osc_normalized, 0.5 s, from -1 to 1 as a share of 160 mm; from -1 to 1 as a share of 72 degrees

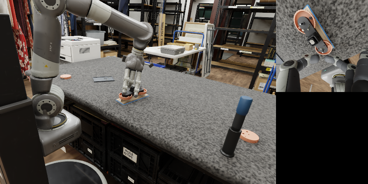R 427 -136 100, -8 22 -97, -72 -69 -10, 13, tips 0 -19 158, 30 123 159, 0 17 160, -30 124 157. Base. Camera -236 -680 427, 75 53 -40, 60 -80 7

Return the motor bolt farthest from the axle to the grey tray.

[-0.003, 0.014, -0.133, -0.076, -0.135, 0.256, 0.82, 0.000, 0.000, 0.000, 0.000, 0.000, 0.000, 0.000, 0.000, 0.000, 0.000, 0.000, 0.000, 0.000, 0.000, 0.000]
